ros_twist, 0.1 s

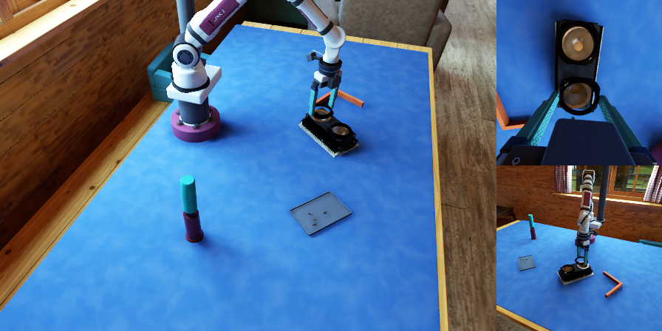R 409 122 92, -1 -1 -100, -65 -76 2, 72. Camera 486 -901 814, -22 67 -71, 95 31 0

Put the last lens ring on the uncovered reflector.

twist: {linear: {x: -0.005, y: 0.011, z: -0.066}, angular: {x: 0.00, y: 0.00, z: 0.00}}
gripper: {position: 0.069}
